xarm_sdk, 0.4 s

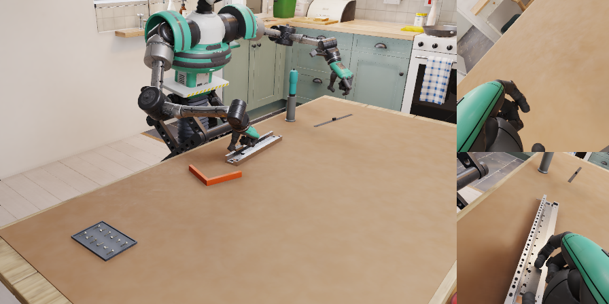R 435 -229 48, -33 -1 -95, -1 100 -1, 22, tips 16 21 107, 17 71 108, 6 45 63, -10 43 56, -22 42 51. L 518 333 142, 0 0 -100, -97 25 0, 29, tips 16 -17 107, 16 -77 108, 7 -44 74, -10 -40 66, -21 -39 60. Base. Camera 1334 -1307 658, -60 69 -41, 75 66 1
right.set_servo_cartesian([434.9, -228.7, 47.8, -179.7, -19.0, -179.5])
right.set_gripper_position(193)
right.move_thumb(16.3, 21.1, 107.1)
right.move_index(17.3, 70.8, 107.8)
right.move_middle(6.4, 45.0, 62.9)
right.move_ring(-9.8, 42.9, 56.1)
right.move_little(-21.7, 42.0, 51.2)
left.set_servo_cartesian([518.4, 333.3, 142.4, -179.9, -0.2, -104.3])
left.set_gripper_position(253)
left.move_thumb(16.3, -17.0, 106.9)
left.move_index(16.5, -77.4, 107.9)
left.move_middle(6.5, -43.7, 74.0)
left.move_ring(-9.6, -39.8, 65.8)
left.move_little(-21.0, -39.3, 59.8)
base.move(0.0, 0.0, 0.0)

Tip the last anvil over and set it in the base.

right.set_servo_cartesian([434.2, -219.6, 36.7, -179.6, -19.0, -177.1])
right.set_gripper_position(59)
right.move_thumb(17.1, 30.4, 104.0)
right.move_index(18.8, 60.8, 103.8)
right.move_ring(-10.0, 42.4, 56.3)
right.move_little(-21.3, 41.7, 51.9)
left.set_servo_cartesian([517.9, 333.3, 142.1, -179.9, -0.2, -104.3])
left.set_gripper_position(255)
left.move_thumb(16.2, -17.4, 106.9)
left.move_index(16.5, -76.7, 107.9)
left.move_middle(6.5, -43.7, 74.1)
left.move_ring(-9.6, -39.9, 65.9)
left.move_little(-20.9, -39.6, 59.5)
base.move(0.0, 0.2, 0.0)
